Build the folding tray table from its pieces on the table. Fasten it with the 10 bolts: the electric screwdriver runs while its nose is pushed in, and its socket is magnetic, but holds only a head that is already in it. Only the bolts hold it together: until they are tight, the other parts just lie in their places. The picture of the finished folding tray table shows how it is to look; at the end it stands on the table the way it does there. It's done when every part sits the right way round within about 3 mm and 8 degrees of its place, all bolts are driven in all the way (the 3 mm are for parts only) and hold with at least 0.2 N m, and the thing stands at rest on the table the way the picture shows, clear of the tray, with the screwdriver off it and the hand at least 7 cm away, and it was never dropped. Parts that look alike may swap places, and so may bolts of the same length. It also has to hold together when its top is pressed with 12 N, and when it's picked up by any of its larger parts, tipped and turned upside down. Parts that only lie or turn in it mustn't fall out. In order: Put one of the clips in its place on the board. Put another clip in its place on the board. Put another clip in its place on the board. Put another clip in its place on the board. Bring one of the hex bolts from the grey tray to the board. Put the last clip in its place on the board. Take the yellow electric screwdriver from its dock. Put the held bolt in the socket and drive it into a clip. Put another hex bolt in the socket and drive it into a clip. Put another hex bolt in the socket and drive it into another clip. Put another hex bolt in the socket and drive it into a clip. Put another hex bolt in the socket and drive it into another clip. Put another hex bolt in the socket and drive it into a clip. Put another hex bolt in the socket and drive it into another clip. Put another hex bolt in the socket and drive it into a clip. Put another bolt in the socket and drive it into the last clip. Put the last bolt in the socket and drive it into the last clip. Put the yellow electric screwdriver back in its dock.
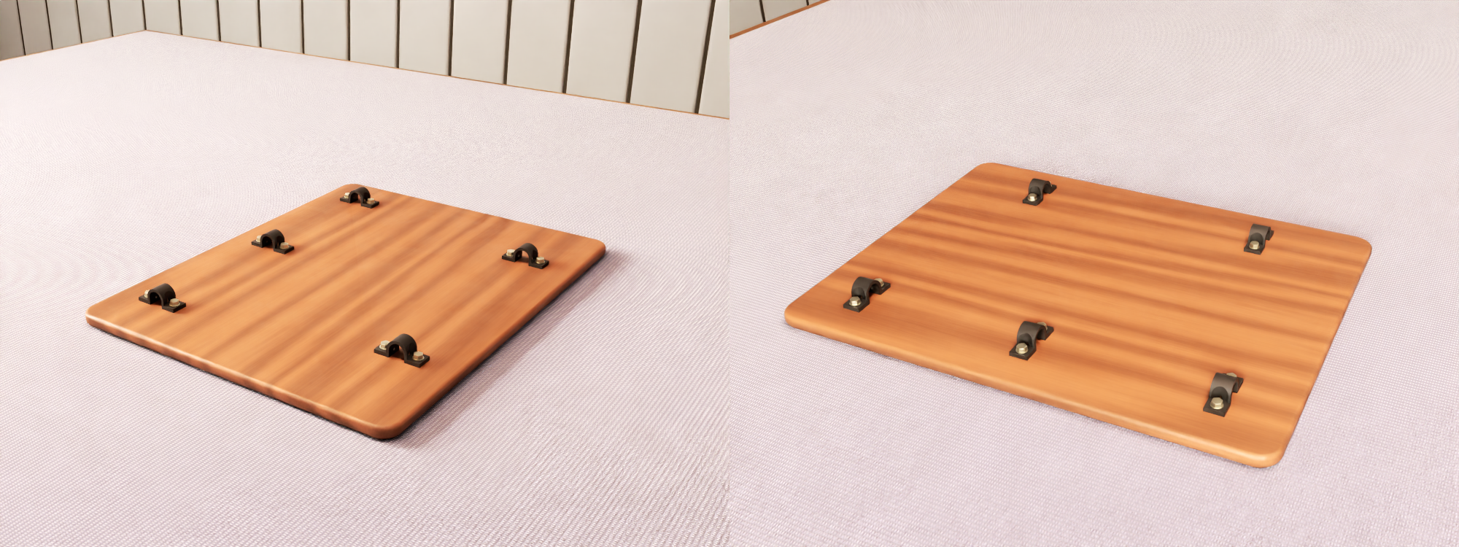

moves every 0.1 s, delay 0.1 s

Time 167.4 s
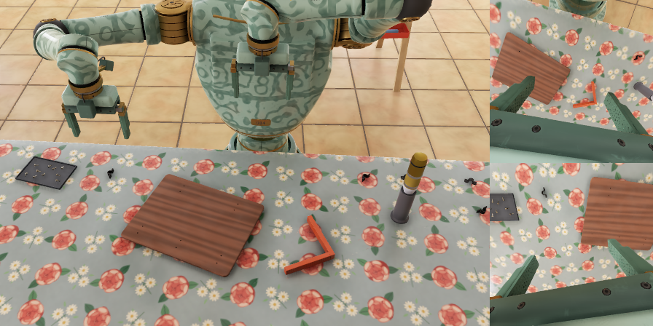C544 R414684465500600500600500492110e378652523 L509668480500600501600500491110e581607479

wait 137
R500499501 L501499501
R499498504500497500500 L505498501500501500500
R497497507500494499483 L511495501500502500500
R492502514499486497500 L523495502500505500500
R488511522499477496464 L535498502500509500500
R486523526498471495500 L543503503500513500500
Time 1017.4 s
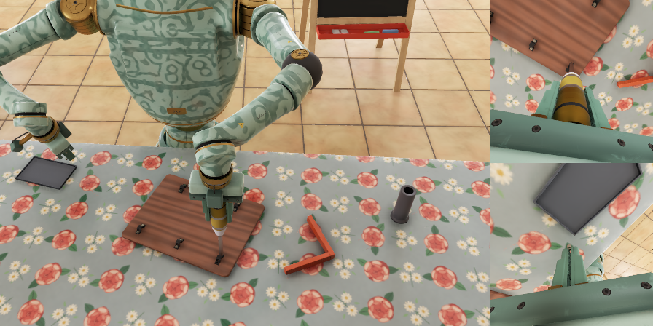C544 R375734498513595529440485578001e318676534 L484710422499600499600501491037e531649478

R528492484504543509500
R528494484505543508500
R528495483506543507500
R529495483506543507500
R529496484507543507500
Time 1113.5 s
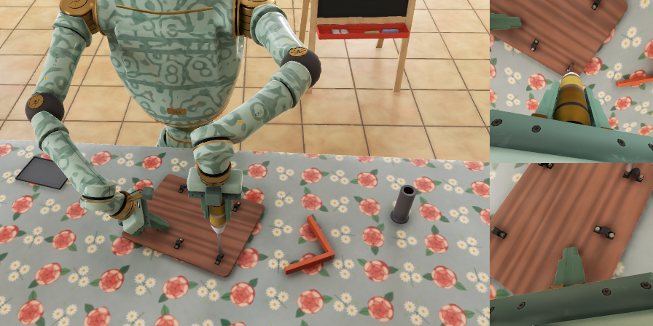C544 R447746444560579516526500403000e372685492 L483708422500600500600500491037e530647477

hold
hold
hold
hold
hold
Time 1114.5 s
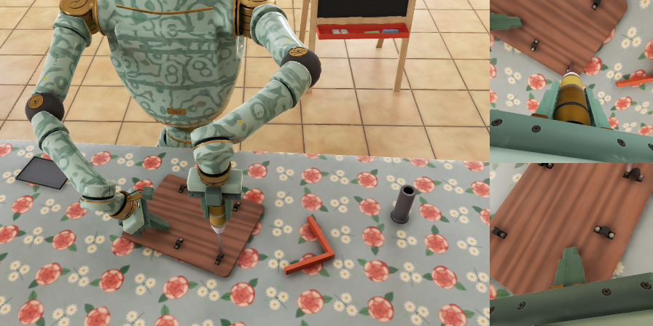C544 R447746444560579516526500403000e372685492 L483708422500600500600500491037e530647477

hold
L500499500
L500500500
L500500499
L501501499
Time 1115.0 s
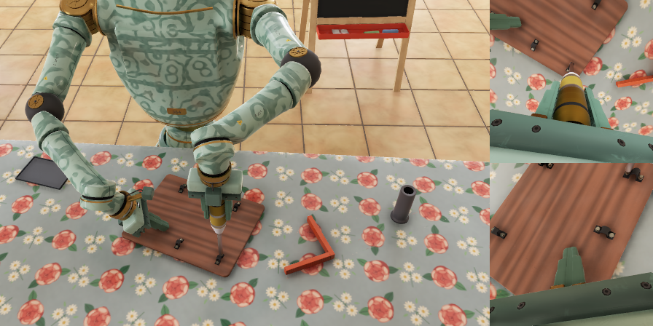C544 R447746444560579516526500403000e372685492 L483708422500600500600500491037e530647477

L501501500
L501501500
L500500500
L499501500
L499502500
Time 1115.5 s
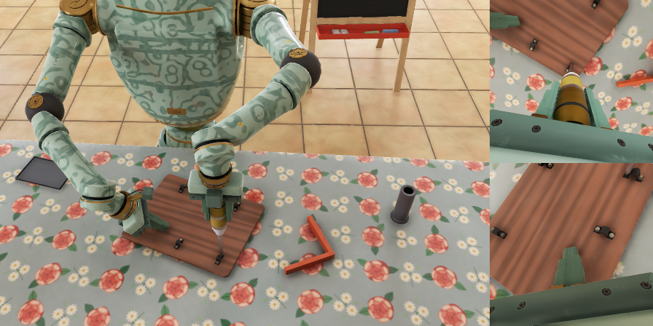C544 R447746444560579516526500403000e372685492 L484709422500600500600500491037e530648477

L500504501500500500500
L500505500
L500504500
hold
hold
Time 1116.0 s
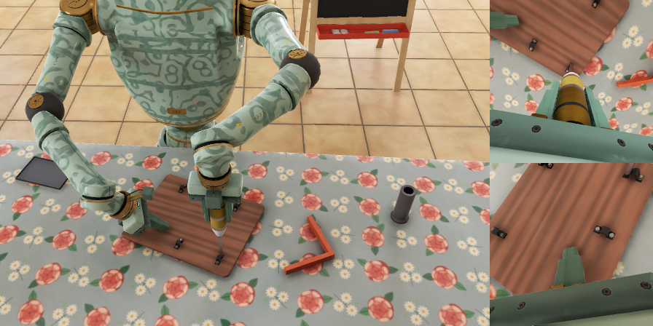C544 R447746444560579516526499403000e372685492 L483710422500600499600500491037e530649477

L500503500
hold
hold
L500503500
hold
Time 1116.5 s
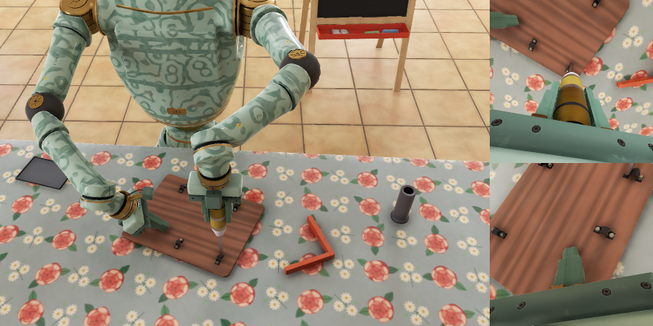C544 R447746444560579516526499403000e372685492 L483710422500600499600500491037e530649477

hold
L500503500
hold
hold
hold
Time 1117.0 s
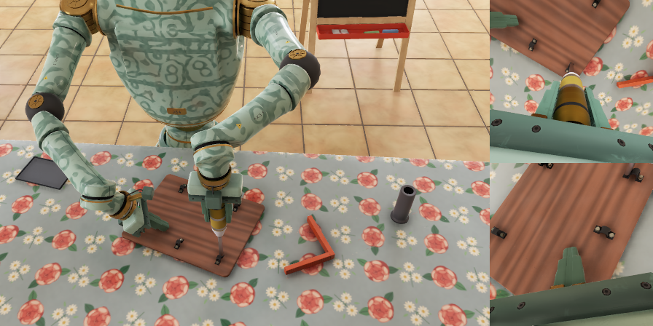C544 R447746444560579516526499403000e372685492 L483710422500600499600500491037e530649477

L500503501
hold
L500503500
hold
L500504500
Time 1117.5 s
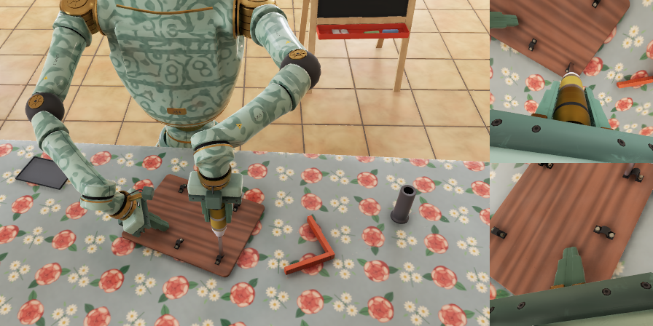C544 R447746444560579516526499403000e372685492 L483711422500600499600500492037e530649477

hold
hold
hold
hold
hold
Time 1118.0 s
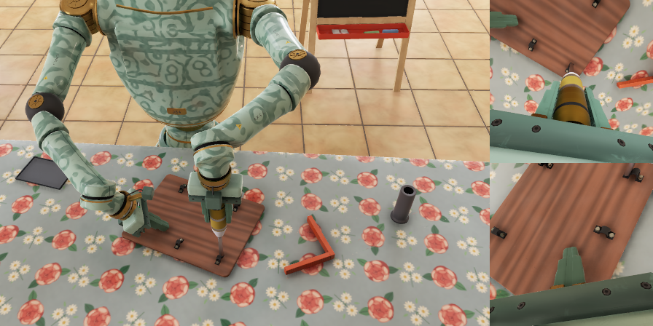C544 R447746444560579516526499403000e372685492 L483711422500600499600500491037e530649477

hold
hold
hold
hold
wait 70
L500502500
